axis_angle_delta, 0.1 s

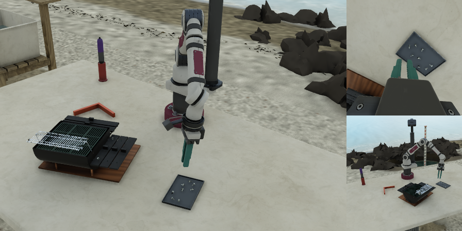R 340 271 87, 3 -12 -99, 61 79 -8, 13. Camera 1178 902 839, -68 -55 -49, -64 77 1

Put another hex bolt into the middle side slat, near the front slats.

position: -1.5 2.1 -2.7; rotation: 0.95 0.24 0.20 7.3; gripper: 1.6
